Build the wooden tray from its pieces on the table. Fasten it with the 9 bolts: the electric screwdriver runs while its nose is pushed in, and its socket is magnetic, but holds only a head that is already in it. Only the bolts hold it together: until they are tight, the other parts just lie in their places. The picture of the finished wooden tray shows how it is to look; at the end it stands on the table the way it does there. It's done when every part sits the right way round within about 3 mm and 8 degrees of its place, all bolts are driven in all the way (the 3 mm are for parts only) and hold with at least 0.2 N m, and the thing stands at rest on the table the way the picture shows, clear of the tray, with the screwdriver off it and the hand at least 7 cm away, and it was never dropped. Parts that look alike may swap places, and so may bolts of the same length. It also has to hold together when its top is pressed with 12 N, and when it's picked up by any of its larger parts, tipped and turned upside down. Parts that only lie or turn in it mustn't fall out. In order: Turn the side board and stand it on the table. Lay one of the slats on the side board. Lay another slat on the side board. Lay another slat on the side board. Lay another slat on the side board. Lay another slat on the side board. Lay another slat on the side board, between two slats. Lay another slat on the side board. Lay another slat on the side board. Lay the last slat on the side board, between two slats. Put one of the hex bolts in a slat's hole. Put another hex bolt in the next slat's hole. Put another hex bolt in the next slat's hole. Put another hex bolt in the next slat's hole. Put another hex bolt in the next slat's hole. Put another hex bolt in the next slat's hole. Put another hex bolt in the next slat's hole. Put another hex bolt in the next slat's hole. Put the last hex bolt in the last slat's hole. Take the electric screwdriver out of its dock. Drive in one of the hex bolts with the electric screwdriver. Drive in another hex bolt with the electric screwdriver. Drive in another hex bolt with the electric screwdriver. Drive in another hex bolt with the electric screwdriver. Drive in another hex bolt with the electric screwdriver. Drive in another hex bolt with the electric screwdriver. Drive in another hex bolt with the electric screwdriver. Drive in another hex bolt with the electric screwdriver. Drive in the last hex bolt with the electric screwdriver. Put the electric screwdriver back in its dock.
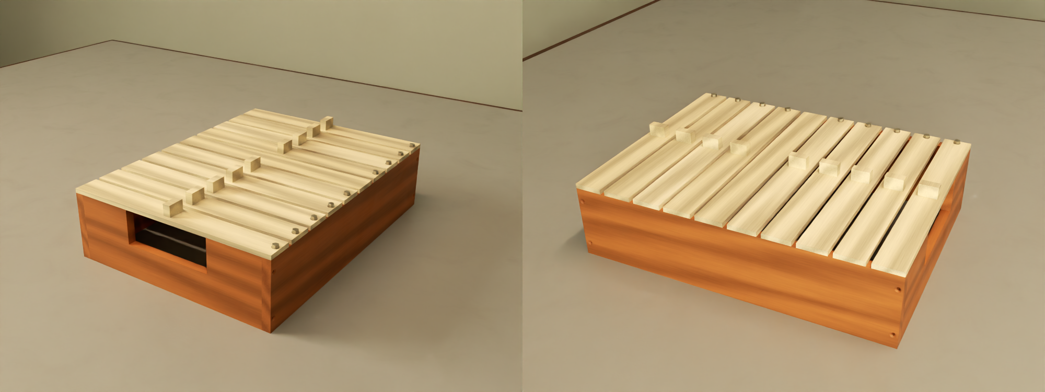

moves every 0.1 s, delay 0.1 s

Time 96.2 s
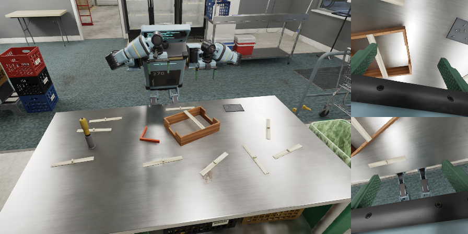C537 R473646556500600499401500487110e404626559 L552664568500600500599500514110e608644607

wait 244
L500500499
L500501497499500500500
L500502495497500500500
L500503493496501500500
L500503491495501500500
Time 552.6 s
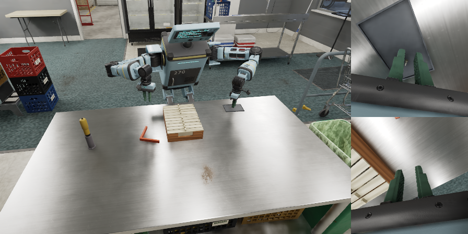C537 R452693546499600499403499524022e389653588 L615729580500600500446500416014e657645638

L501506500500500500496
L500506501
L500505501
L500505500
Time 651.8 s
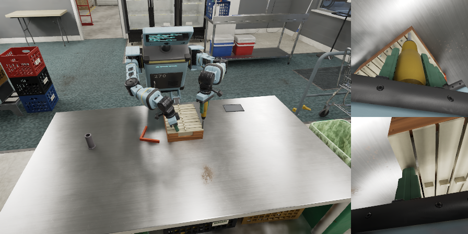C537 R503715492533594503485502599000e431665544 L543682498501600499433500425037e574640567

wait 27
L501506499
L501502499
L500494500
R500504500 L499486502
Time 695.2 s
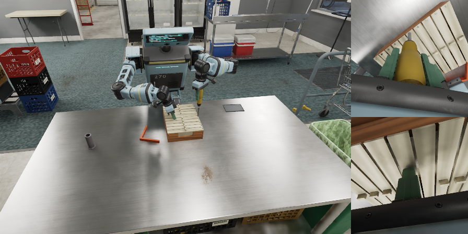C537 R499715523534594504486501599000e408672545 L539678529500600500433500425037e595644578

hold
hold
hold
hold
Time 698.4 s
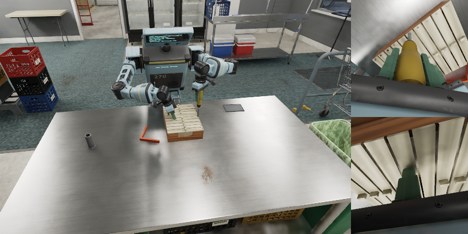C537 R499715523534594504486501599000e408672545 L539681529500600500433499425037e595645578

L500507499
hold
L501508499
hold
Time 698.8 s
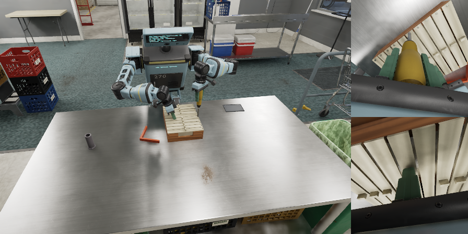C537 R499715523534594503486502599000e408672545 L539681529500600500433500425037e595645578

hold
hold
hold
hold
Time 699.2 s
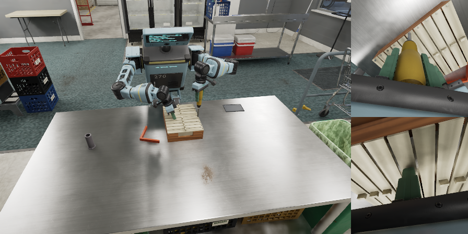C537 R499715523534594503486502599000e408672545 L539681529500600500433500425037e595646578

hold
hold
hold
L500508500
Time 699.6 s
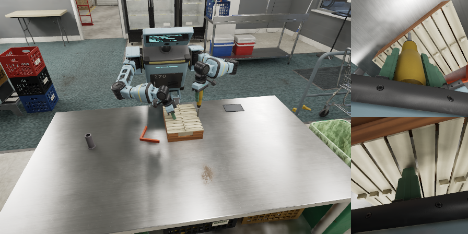C537 R499715523534594503486502599000e408672545 L539681529500600500433500425037e595646578

hold
hold
L501507499
L501508499
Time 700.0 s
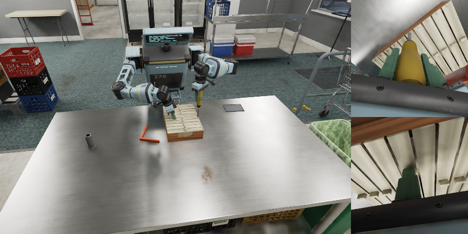C537 R499715523534594503486502599000e408672545 L538681529500600499433499425037e595646578

hold
hold
hold
hold
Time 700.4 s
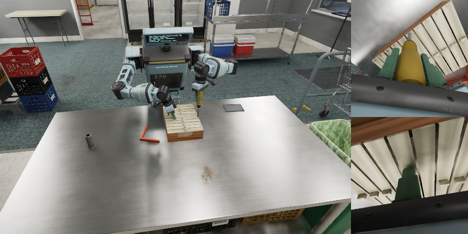C537 R499715523534594503486502599000e408672545 L539681529500600500433499425037e595646578

hold
hold
L501508499
hold
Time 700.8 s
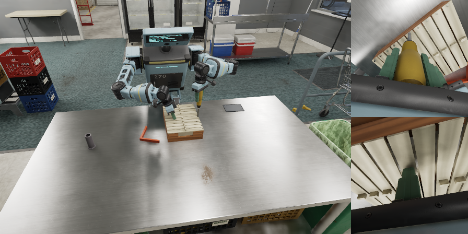C537 R499715523534594503486501599000e408672545 L539682529500600500433500425037e595646578

hold
hold
hold
hold
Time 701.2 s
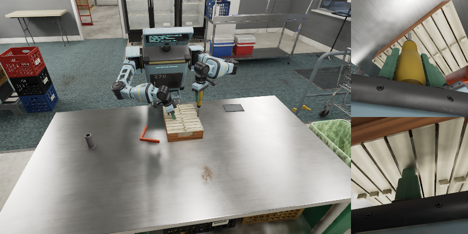C537 R499715523534594503486502599000e408672545 L539682529500600500433500425037e595646578

L501508499
hold
hold
hold
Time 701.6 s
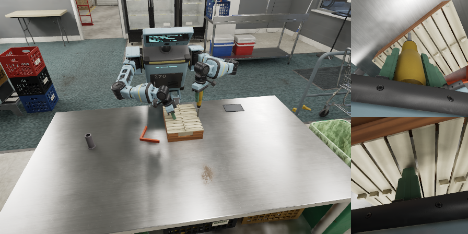C537 R499715523534594503486502599000e408672545 L539682529500600500433500426037e595646578

hold
L500508500
hold
hold
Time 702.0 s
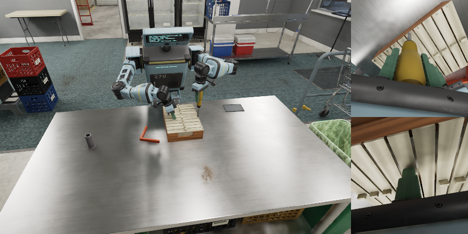C537 R499715523534594503486502599000e408672545 L539682529500600499433499425037e595646578

L501508499
hold
hold
hold
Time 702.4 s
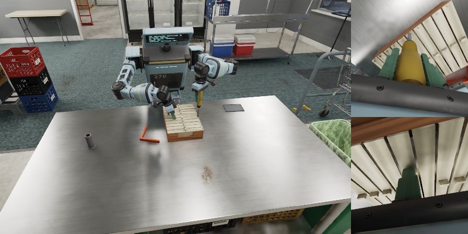C537 R499715523534594503486502599000e408672545 L539682529500600500433500425037e595646578

hold
hold
Le491547490
hold
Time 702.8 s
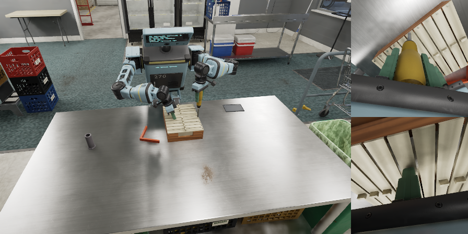C537 R499715523534594503486502599000e408673545 L538682529500600499433500426037e594652577

hold
hold
hold
hold
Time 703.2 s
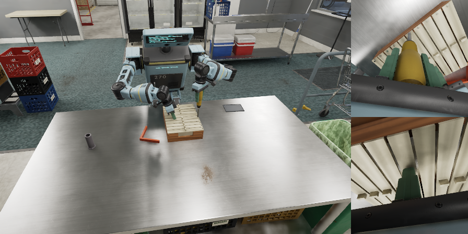C537 R499715523534594503486502599000e408673545 L539682529500600500433499425037e593657576

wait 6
L500507499
L500504499
L501499500e502492501
Re499499500 L500490502e503483503
R500503500 L499485506e504478504
R500500499e500498500 L497487518e508477508
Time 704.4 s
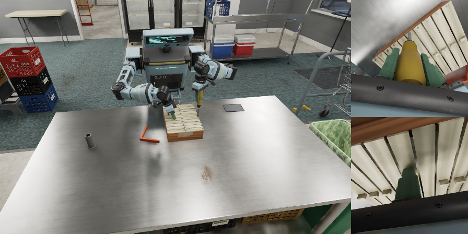C537 R499715523534594504486501599000e408673545 L539679530500600500433500426037e594651577

R499497502 L496495527e513481513
R499497511 L496498529e513482514
R497500520e492503501 L496502526e511486512
R497500523 L497502517
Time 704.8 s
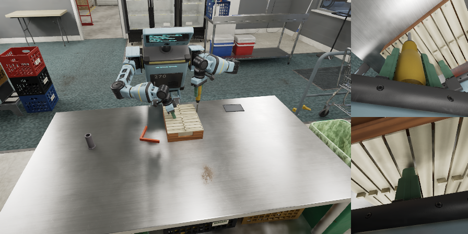C537 R499714526534594504486501599000e406671545 L537677541500600499433500425037e599643582

R497500525 L499501509e503495505
R497497523e493500502 L500498503
R496502521 Le500498501
R499503511e496500502
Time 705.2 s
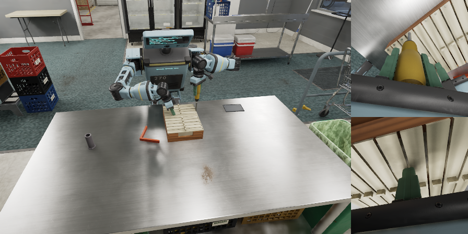C537 R497713537534594503486502599000e403673545 L537677544500600500433500425037e600641584

R499510504 Le499503498
R501505499
R500505501
L500499500
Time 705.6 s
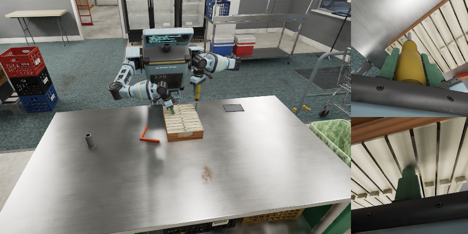C537 R497715539534594503486502599000e402673546 L536678545500600500433500425037e600642584

hold
hold
hold
hold
hold
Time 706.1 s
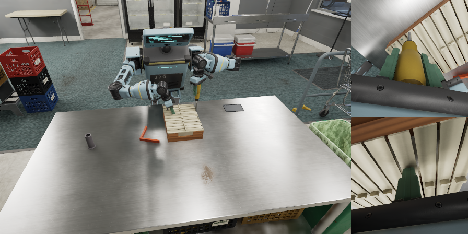C537 R497715539534594503486502599000e402673546 L536678545500600500433500425037e600642584

hold
hold
hold
hold
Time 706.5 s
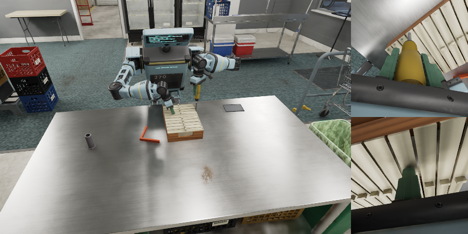C537 R497715539534594503486502599000e402673546 L536678545500600500433500425037e600642584

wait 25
L500500500
L500502500
L500505500
L500506500
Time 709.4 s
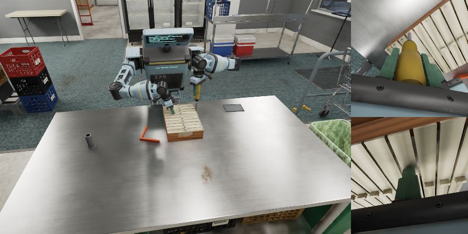C537 R497715539534594503486502599000e402673546 L536679545500600500433500425037e600642584

L500506500
L500507500
L501506499
L501505499500500499500
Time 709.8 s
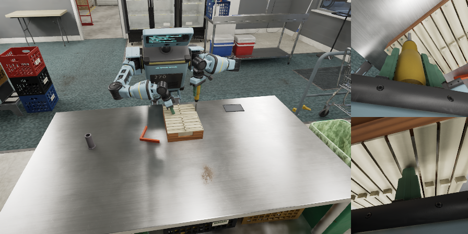C537 R497715539534594503486502599000e402673546 L536680545500600500433500425037e601643584

L500506499
hold
L501505500
L501506500
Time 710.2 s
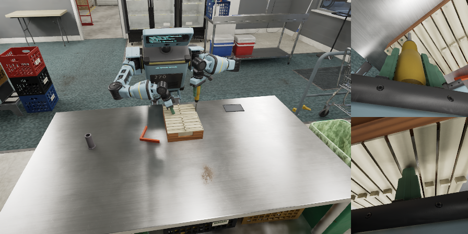C537 R497715539534594503486502599000e402673546 L536681545500600500433500425037e601643584

hold
L500507499
hold
hold
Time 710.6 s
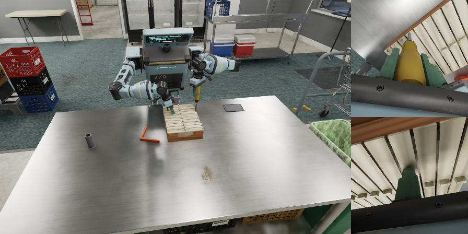C537 R497715539534594503486502599000e402673546 L536681545500600500433500425037e600643584

hold
hold
L501507499
hold
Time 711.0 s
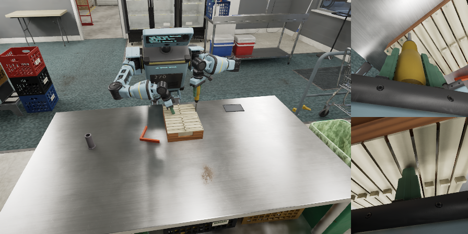C537 R497715539534594503486502599000e402673546 L536681545500600500433500425037e600643584

hold
hold
hold
L501507499
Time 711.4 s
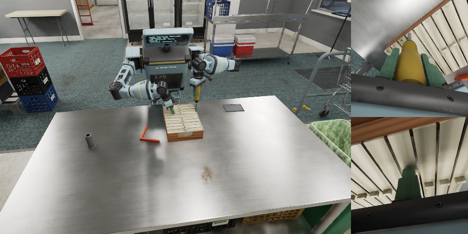C537 R497715539534594503486502599000e402673546 L536681545500600500433500425037e600643584

hold
hold
hold
L501507500
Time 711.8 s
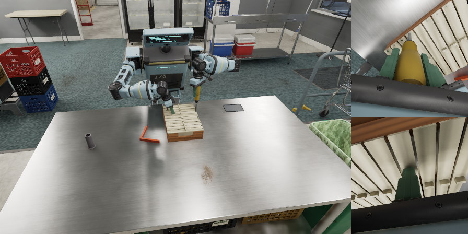C537 R497715539534594503486502599000e402673546 L536681545500600500433500425037e601643584

hold
L501507499
hold
L500507499
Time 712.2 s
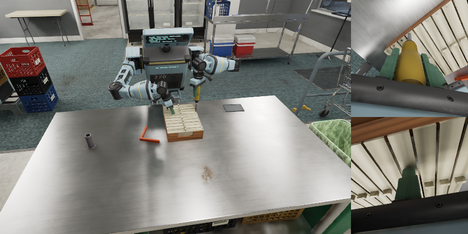C537 R497715539534594503486502599000e402673546 L536681545500600500433500425037e601644584

hold
L501507499
L501507499
hold
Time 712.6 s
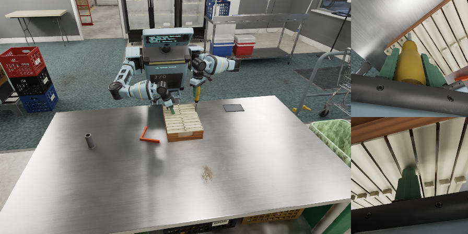C537 R497715539534594503486502599000e402673546 L536682545500600500433500425037e601644584

hold
L501507499
hold
L501507499
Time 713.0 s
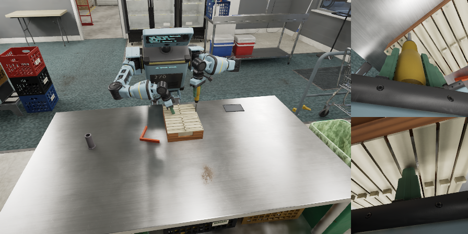C537 R497715539534594503486502599000e402673546 L536682545500600500433500425037e601644584

hold
hold
L501507499
hold
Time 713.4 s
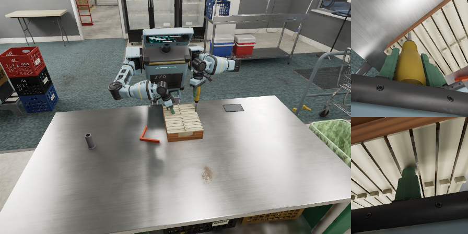C537 R497715539534594503486502599000e402673546 L536682545500600500434500425037e601644584

L501508499
hold
L501507499
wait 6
Le488563485
